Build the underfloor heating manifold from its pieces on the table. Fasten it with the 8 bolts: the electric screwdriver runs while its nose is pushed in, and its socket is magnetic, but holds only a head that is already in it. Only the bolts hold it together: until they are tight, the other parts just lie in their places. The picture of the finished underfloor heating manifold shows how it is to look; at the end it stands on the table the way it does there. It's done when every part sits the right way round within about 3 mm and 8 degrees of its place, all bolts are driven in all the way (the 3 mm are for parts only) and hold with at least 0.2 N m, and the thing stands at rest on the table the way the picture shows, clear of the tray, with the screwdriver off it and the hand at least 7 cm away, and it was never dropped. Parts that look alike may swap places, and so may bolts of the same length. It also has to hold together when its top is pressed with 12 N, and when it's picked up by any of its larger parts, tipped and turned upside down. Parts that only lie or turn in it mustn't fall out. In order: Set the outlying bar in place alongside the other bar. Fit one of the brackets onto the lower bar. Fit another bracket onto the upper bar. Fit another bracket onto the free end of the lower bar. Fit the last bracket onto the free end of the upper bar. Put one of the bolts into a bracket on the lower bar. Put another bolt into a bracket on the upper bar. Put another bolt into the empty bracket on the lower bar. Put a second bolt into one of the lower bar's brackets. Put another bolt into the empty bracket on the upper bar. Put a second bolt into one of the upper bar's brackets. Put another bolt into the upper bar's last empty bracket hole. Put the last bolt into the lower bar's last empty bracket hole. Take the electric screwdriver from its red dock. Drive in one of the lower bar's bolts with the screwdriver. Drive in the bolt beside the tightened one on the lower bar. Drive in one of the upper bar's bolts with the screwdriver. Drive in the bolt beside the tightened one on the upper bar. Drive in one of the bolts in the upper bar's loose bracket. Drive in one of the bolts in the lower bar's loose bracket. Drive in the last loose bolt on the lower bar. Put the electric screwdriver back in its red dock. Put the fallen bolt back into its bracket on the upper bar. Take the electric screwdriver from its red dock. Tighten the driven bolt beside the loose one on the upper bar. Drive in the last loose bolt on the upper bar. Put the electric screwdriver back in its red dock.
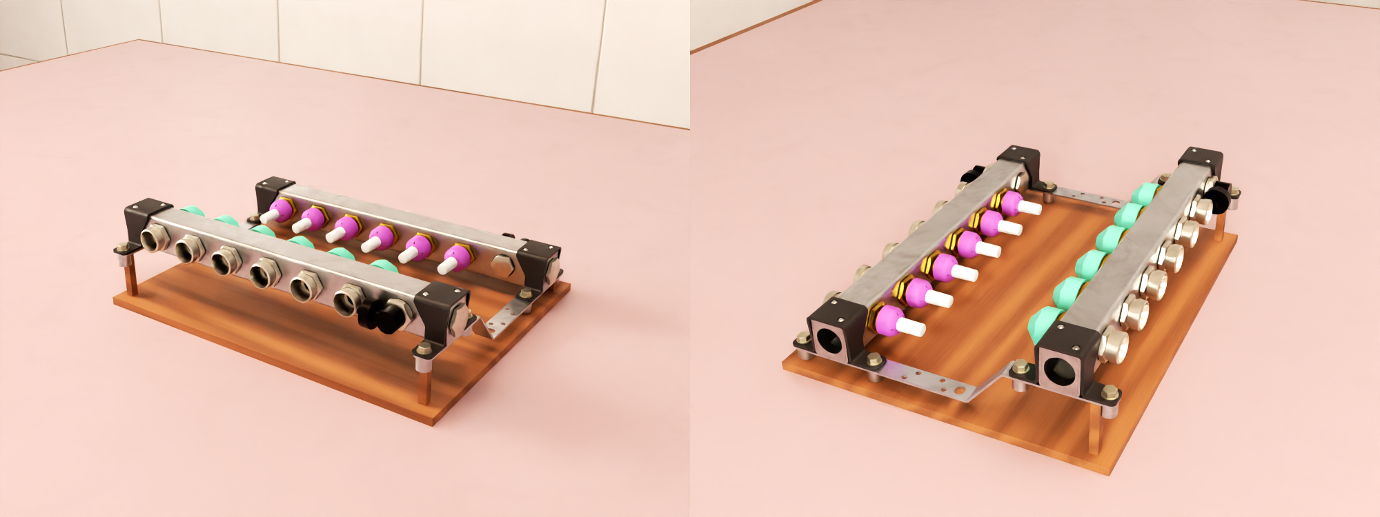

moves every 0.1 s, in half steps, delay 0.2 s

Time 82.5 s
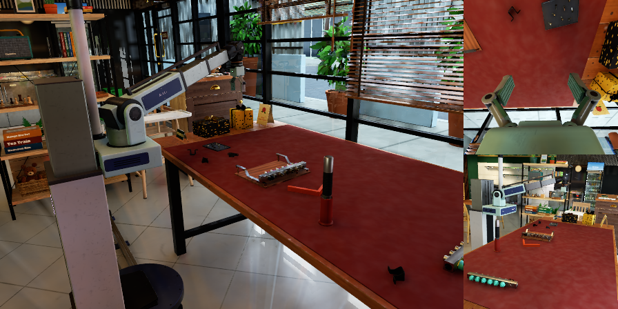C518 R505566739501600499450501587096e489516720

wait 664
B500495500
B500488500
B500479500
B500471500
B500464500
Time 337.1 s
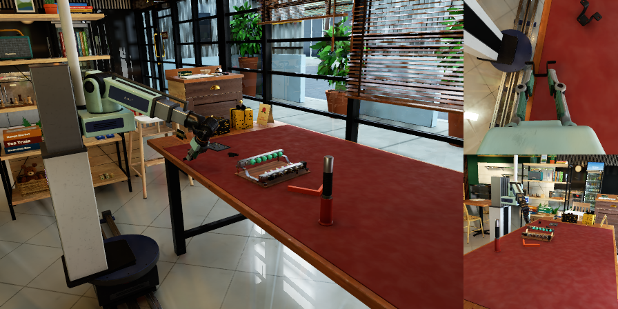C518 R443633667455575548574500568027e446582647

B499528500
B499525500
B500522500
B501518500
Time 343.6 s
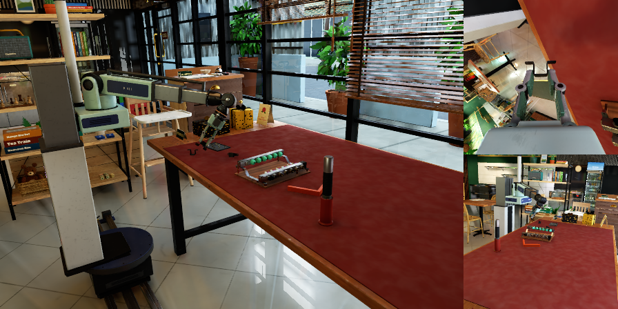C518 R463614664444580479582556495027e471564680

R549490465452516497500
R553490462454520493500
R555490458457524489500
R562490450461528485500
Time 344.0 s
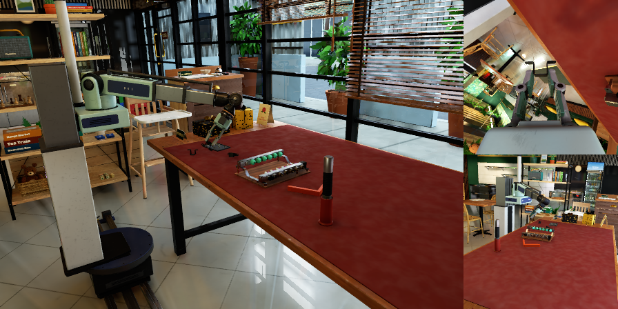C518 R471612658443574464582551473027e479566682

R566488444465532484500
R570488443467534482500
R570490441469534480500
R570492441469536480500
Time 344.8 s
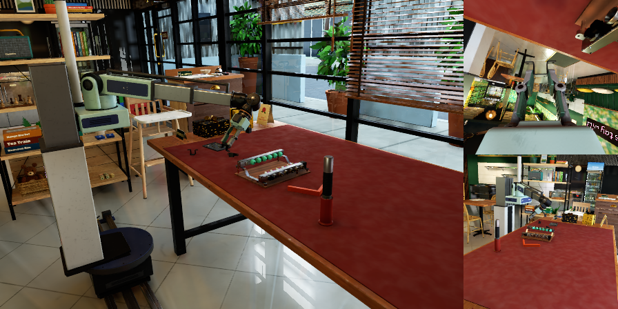C518 R492610641443571459571517431027e500566669

R568520447479524484500
R555528456487518489500
R540534467490510493500
R525536480
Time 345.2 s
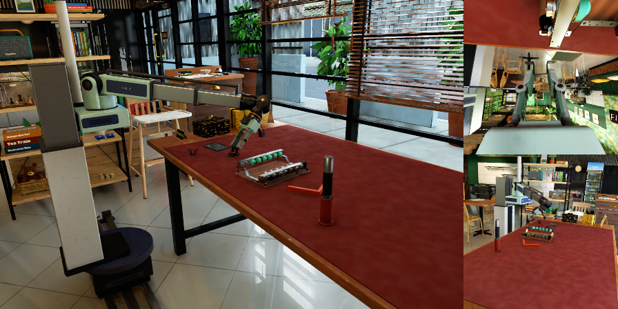C518 R502612632443571459561502421027e511568661

R513534489
R504524494
hold
hold
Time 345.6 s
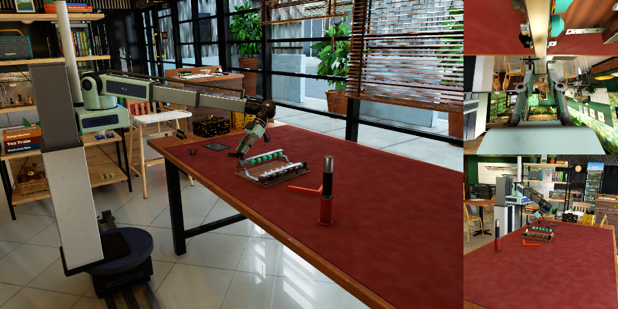C518 R506617629443571458559500419027e514572659

hold
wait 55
R500504502
R500506502
R500510502
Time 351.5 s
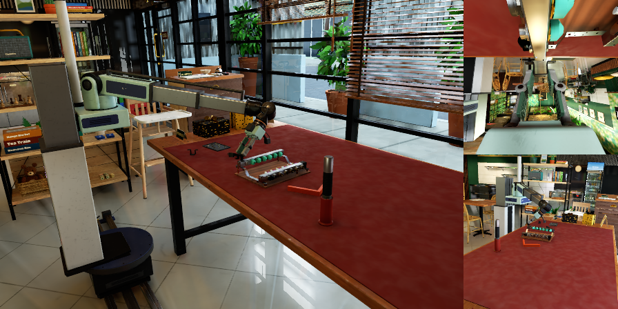C518 R506618629443571458559500419027e514574659

R500512502
R500514500500502498500
R500518500
R500520500
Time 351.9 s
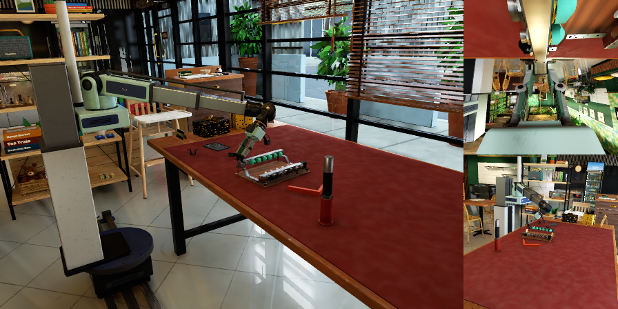C518 R505620629443571458559500419027e514575659

R500522500500500500500
R500522500
R500520500
R500516500
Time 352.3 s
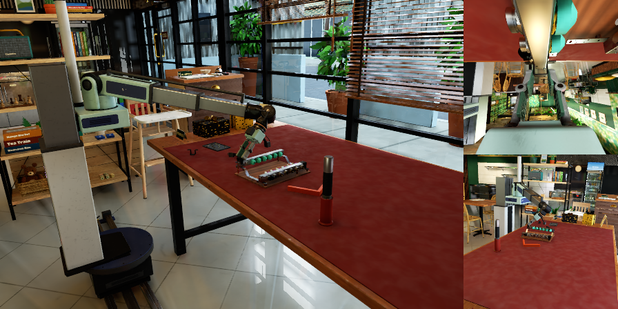C518 R506623629443571459559500419027e514577659

R500512500
R500508500
R500506500
R500504500
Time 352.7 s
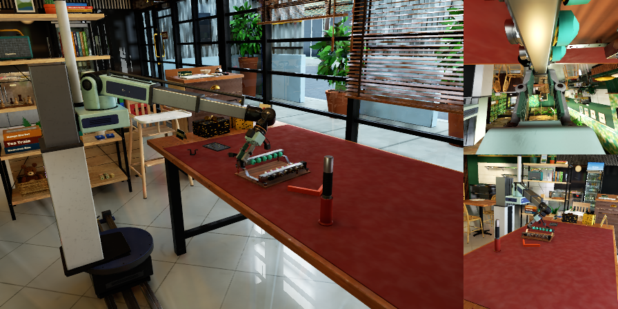C518 R506625629443571458559500419027e514580659

R500504500
R500504500
hold
R500504500
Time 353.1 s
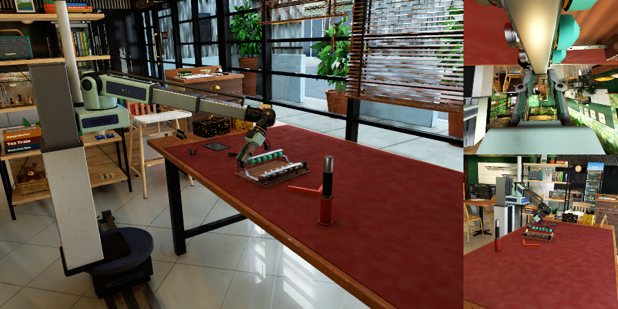C518 R506626629443571458559500419027e514581659

hold
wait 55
R500504500500500500515
R500504500500500500511
hold
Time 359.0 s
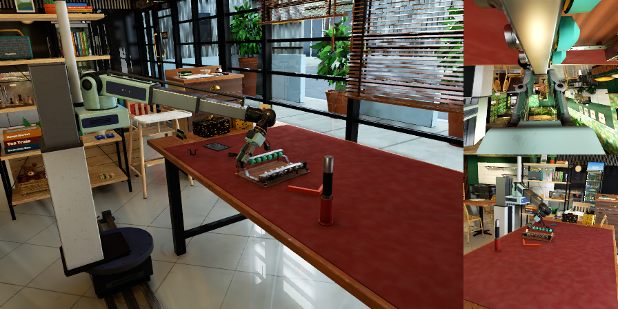C518 R506626629443571459559500419027e515581659

hold
hold
hold
hold
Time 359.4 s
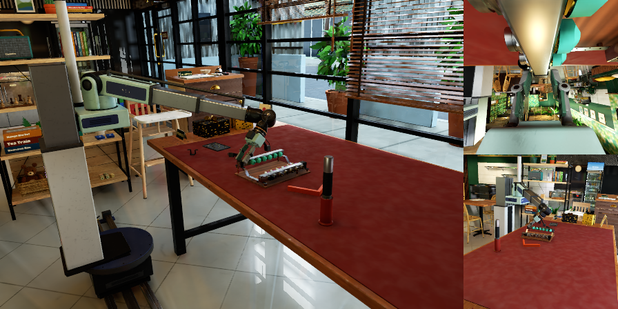C518 R506627629443571459559500419038e515582659

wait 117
R500498500
R504490502
R506480506
R511466511
R511454515
R502448530500498500500
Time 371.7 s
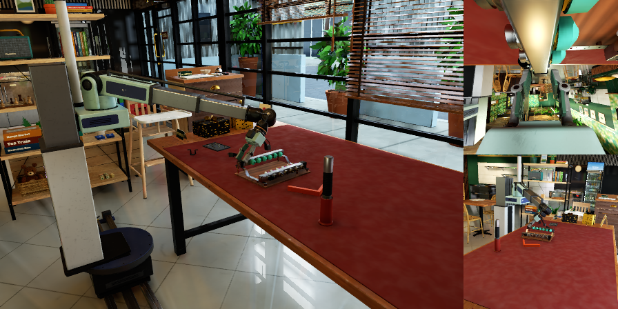C518 R506625630443571458559500419038e515579659

R487448549502496498539
R463456574502490498500
R441468592502484496500
R425482603502478496500
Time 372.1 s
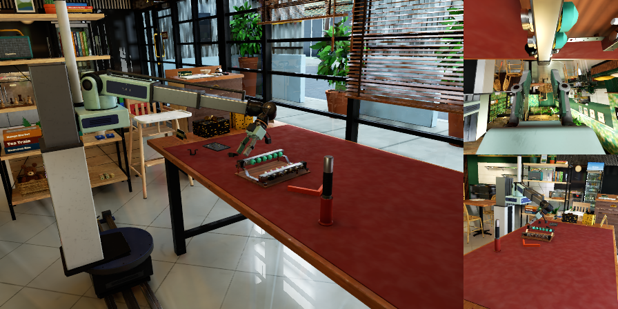C518 R507618634444571458559500420038e515574663

R416490608504474496500
R412498610504472498500
R410504610504470498500
R410508610502470498500
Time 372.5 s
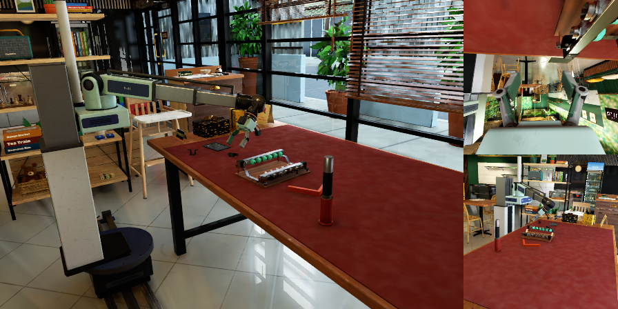C518 R496614649450573454568500426077e501569679

R408510610502470498500
R408510610500470498500
R406510610500470498500
R406510608500470500500
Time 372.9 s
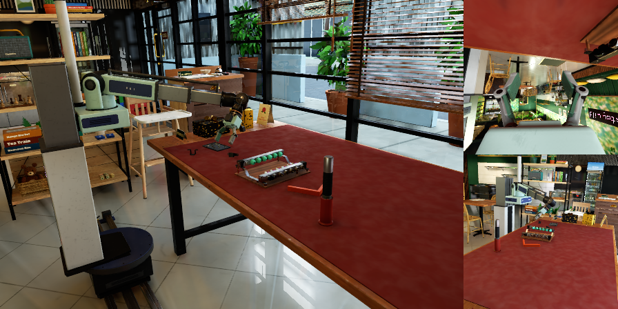C518 R482615667459574447579500438077e482569698

R406512606500472500500
R406516606498472502500
R408518606498472502500
R408520608496470502500
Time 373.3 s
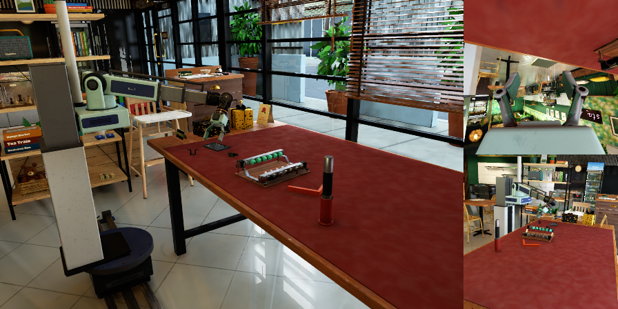C518 R468617684468574441588499452077e462570715

R408526606496472502500
R413534600496474502500
R419540591498478502500
R435546574498484502500
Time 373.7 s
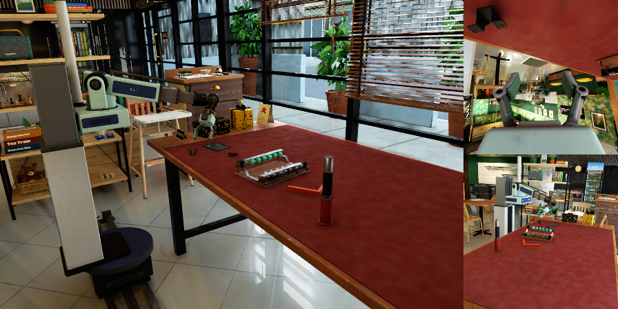C518 R453620701478572434595499467077e442572732

R450550557
R469550538500496502500
R483546521
R491532509
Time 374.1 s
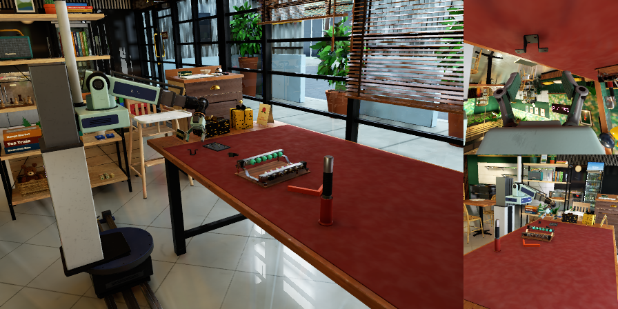C518 R442627714485571431597499477077e429578744

hold
hold
hold
hold
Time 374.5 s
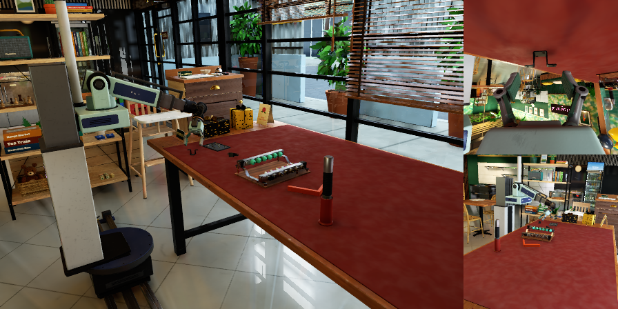C518 R440633717485571431598500478077e427583746

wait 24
R502502500
R502508500
R502516502
R500524500
R500528500
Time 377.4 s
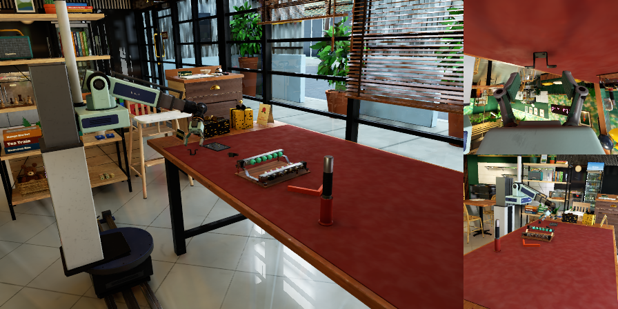C518 R440633717484571431598500478077e427584746

R500526500
R500522500
R500514500
R500510500
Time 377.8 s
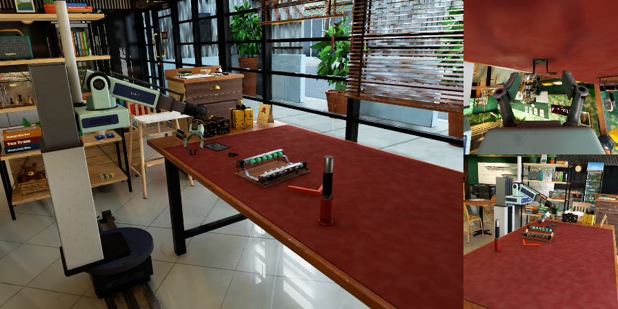C518 R440637717484571431598500478077e428587746

hold
hold
R500502500500500500460
R500500500500500500460
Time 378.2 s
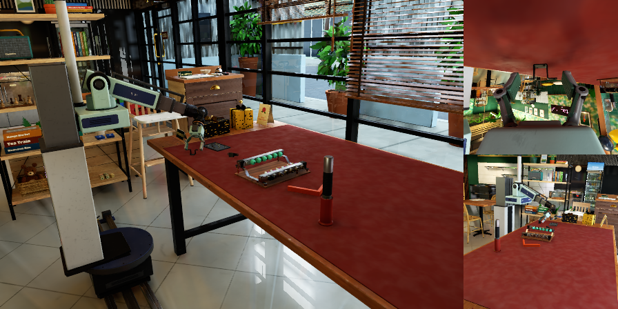C518 R440639717484571431598500478077e428589747

R500500500500500500460
R500500500500500500490
R500500500500500500490
R500500500500500500490
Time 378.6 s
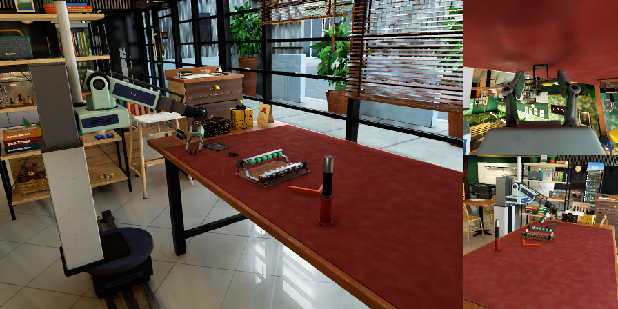C518 R440639717484571431598500478061e428589747

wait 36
R500492500
R500478500
R505460492500500498500
R513446481500502496500
R529442460499508492500
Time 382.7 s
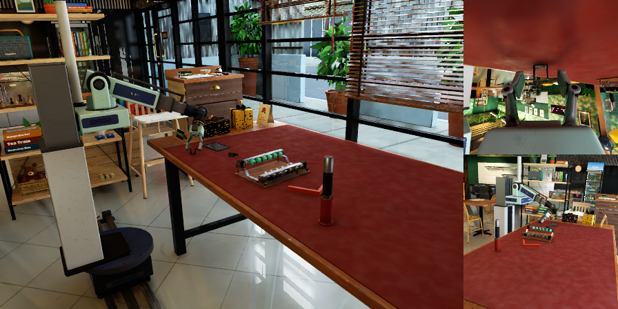C518 R440637717485571431598500478061e428588746

R549446435497514488500
R564458412495520482500
R571470399493522479500
R567480402502520476500
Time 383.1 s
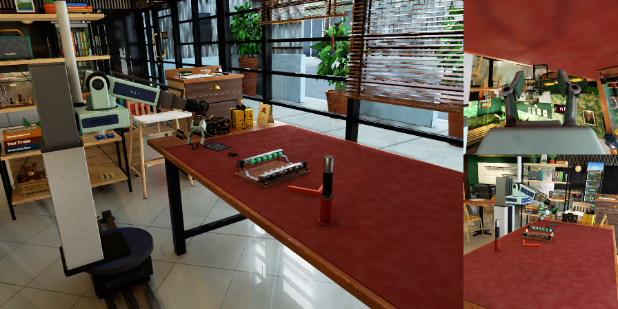C518 R445629710484571432596495473061e431581742

R554488416512516473500
R541492435526510470500
R528494450534506468500
R521496459540502469500
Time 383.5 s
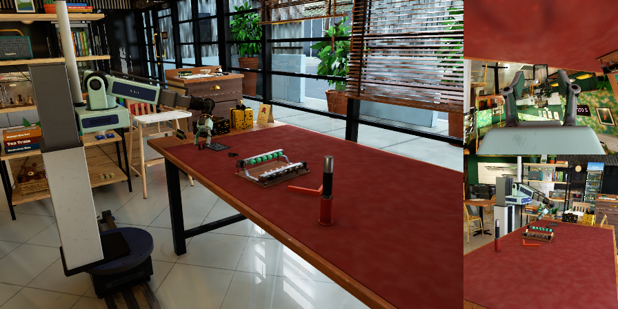C518 R455625695486575435591484463061e439576729

R519496463542502471500
R516496465542502471500
R516496465542502471500
R514496467542502471500
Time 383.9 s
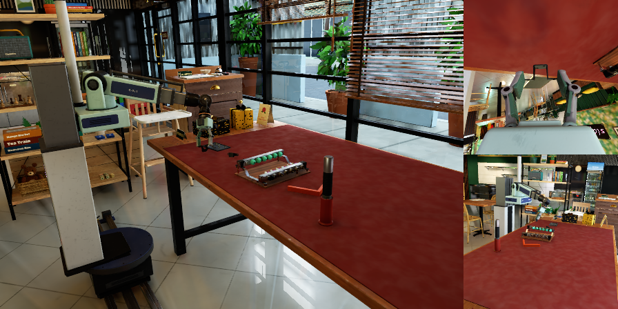C518 R459625688500590456587478456061e435568711

R514498465544502471500
R516500465544502471500
R517500463544502473500
R517500463544502473500
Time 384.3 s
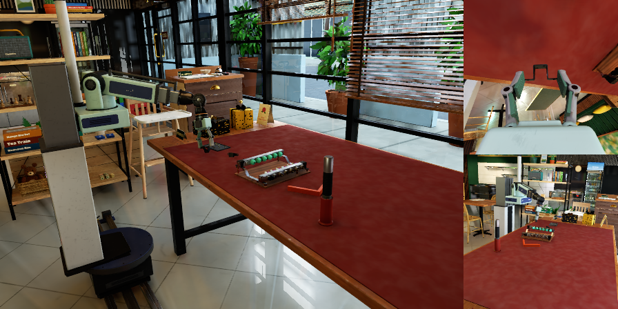C518 R461625683512596475584477450061e430565700

R515502463544502473500
R515502463544504473500
R515504463544504475500
R514506465546502475500
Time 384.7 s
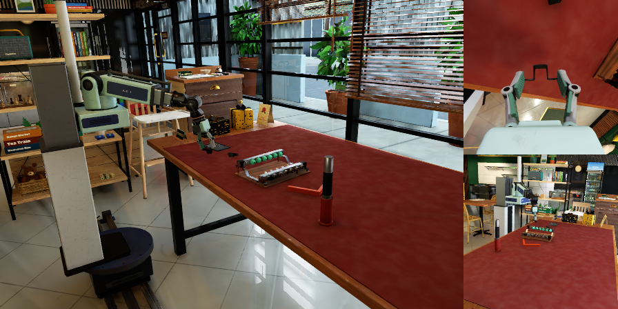C518 R463625677526597499580478444061e426564685

R516508465546502475500
R516508465546502475500
R516510465546502475500
R516512465546502475500
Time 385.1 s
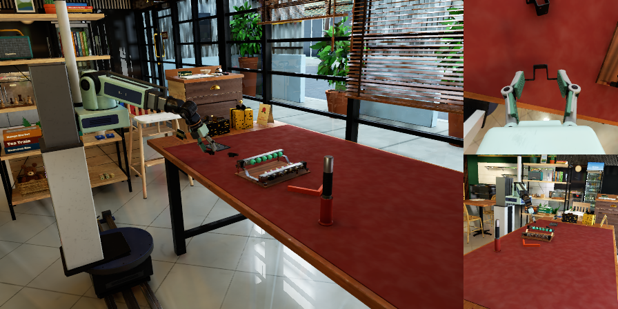C518 R465626672538590521576482438061e422568670

R516514465546502477500
R516518467546500477500
R514520467546500477500
R514524469548500475500
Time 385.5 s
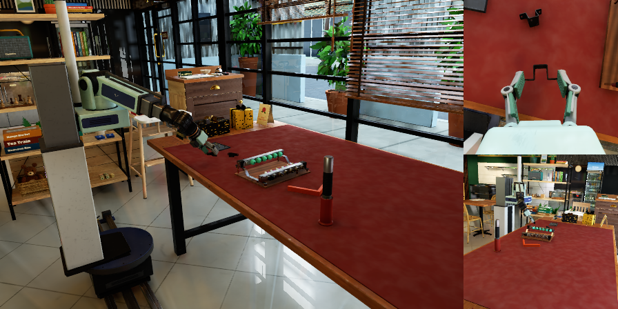C518 R468629666549576542574489434061e419576655

R514526469546498475500
R514532473542498479500
R512538477533498482500
R507542484523498490500
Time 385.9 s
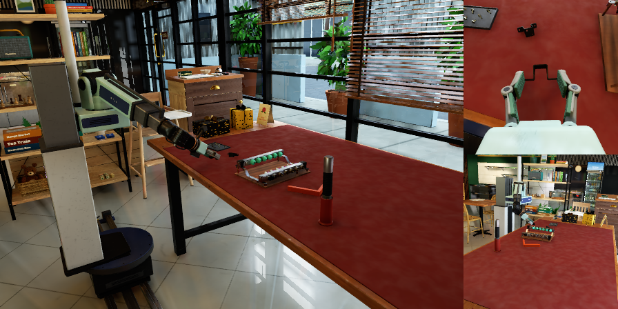C518 R470633662558556559573497432061e419589642

R505538490
R502528496
R500518500
hold
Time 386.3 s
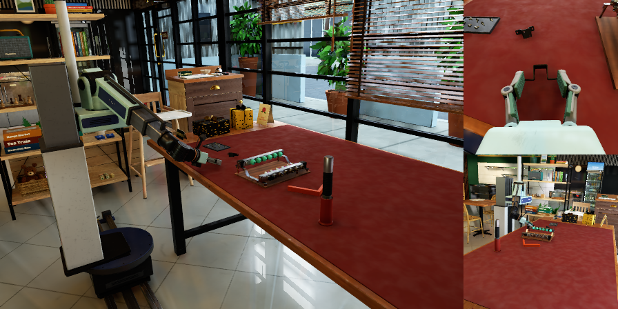C518 R471639659560545566574501433061e420601635

hold
hold
hold
hold
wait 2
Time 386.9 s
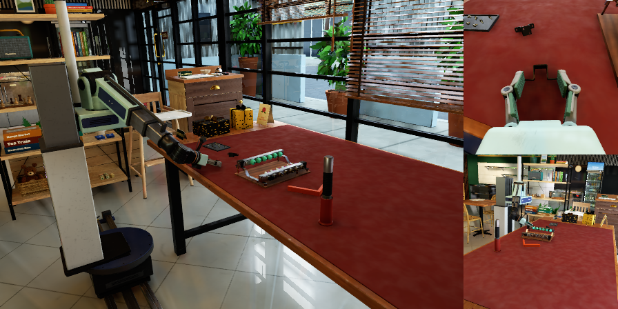C518 R471641659560545567574501433061e420603635

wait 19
R500502500
R500504500
R500506500
R500506498
hold
R500504498500502500515
hold
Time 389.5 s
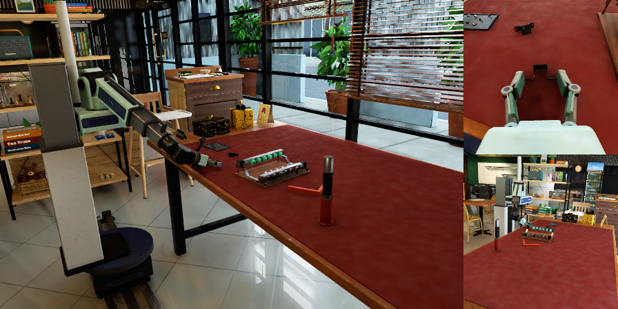C518 R471641659560545567574501433061e420604635

hold
hold
hold
hold
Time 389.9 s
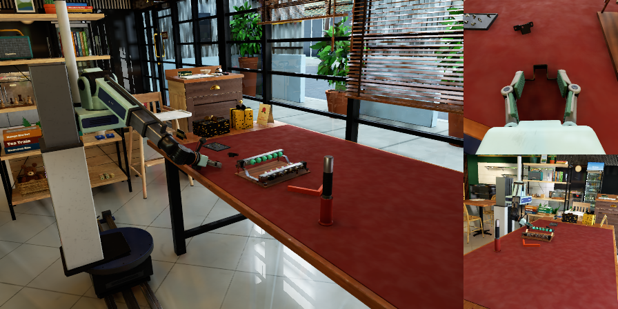C518 R471642659560545566574501432061e420604635

hold
hold
hold
R502500502494500504500
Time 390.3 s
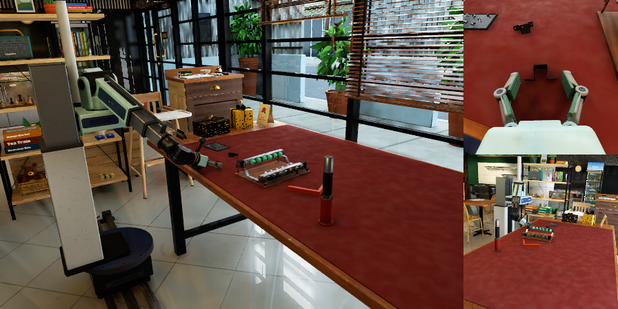C518 R471642659560545566573501432076e420604635

R502498502487500511500
R504498504479498521500
R504498506472498526500
R504498506468500530500
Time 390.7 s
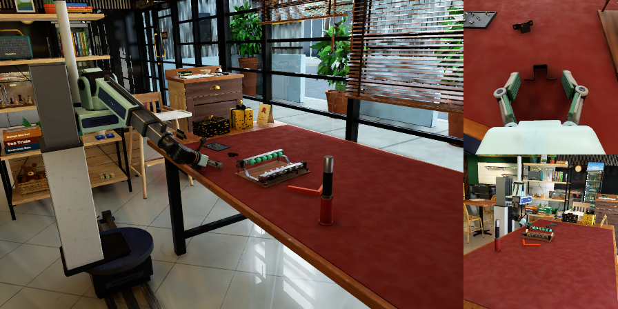C518 R471642659559549564574501432076e421601636

R504496506466500532500
R504496506466500532500
R506498504464500532500
R506498504464500532500
